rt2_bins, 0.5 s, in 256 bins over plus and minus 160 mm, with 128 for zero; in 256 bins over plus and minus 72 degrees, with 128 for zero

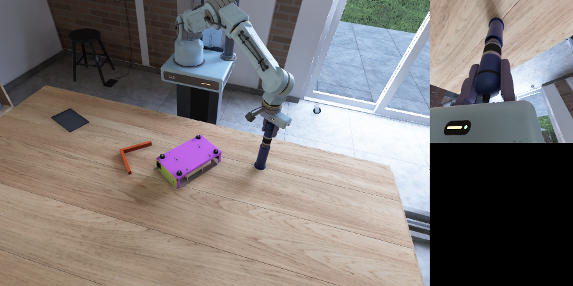R 526 460 190, 1 0 -100, -51 -86 -1, 34. Base. Camera 1325 432 825, -71 -14 -69, -26 96 7

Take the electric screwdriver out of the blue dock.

0 128 128 141 128 128 128 255 128 128 128
